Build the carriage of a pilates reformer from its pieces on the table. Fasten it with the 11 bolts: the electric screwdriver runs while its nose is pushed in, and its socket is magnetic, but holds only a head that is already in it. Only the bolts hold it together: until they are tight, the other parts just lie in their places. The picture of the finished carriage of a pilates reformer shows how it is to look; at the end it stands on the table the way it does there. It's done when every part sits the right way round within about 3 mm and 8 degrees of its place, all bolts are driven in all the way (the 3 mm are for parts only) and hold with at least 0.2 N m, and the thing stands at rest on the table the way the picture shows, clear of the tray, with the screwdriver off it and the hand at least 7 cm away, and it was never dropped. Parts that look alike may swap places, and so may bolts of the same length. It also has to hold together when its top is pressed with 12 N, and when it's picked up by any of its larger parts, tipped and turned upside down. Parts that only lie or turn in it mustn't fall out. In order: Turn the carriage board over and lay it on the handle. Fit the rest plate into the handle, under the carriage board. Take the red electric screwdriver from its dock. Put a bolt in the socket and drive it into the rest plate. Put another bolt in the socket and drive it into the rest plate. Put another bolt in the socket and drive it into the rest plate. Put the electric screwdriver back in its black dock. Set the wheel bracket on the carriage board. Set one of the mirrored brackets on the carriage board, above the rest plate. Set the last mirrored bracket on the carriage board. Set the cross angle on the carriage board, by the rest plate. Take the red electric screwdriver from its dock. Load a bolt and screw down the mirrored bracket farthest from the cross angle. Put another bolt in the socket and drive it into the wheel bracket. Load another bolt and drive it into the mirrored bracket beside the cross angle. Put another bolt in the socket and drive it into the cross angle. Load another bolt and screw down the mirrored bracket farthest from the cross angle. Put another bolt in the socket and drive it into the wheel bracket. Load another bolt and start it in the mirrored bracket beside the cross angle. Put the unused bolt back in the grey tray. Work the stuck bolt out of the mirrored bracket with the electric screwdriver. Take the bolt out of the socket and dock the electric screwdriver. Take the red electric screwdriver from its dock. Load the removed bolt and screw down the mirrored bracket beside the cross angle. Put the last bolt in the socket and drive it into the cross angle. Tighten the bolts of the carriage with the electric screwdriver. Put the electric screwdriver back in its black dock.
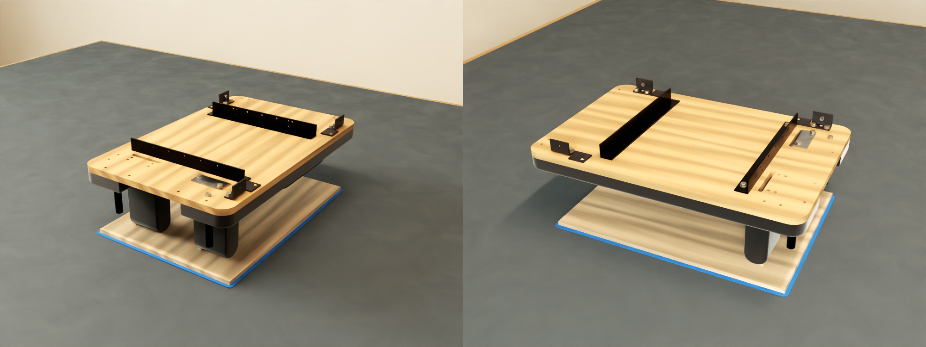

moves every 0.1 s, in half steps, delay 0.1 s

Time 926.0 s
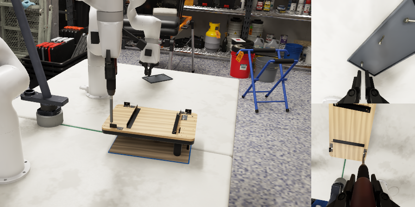C524 R468582487501600500500500400034e364519462 L495642670492596473597501475008e453514623

R498510499
R500508500
R500508500
R500508500
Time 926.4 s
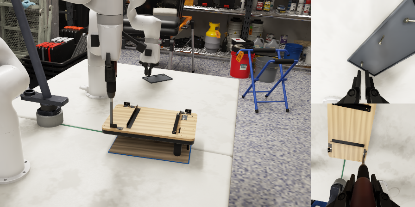C524 R468584487501600500500500400034e364519462 L495642670492596473597501475008e453514623

R500498500
hold
hold
hold
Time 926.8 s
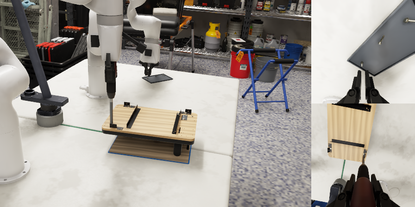C524 R468584487501600500500500400034e364519462 L495642670492596473597501475008e453514623

hold
hold
hold
hold
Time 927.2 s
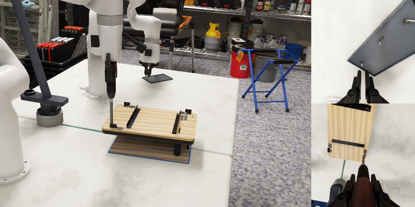C524 R468584487501600500500500400034e364519462 L495642670492596473597501475008e453514623

hold
hold
hold
hold
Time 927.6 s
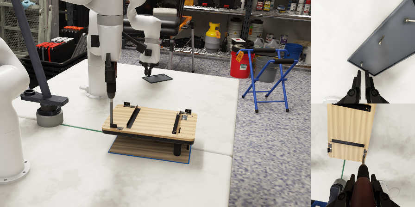C524 R468584487501600500500500400034e364519462 L495642670492596473597501475008e453514623

hold
hold
hold
hold
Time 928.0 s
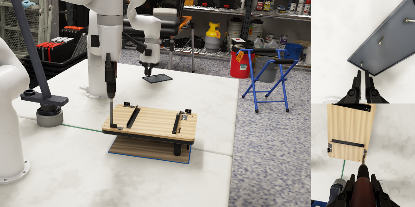C524 R468584487501600500500500400034e364519462 L495642670492596473597501475008e453514623

hold
hold
hold
hold
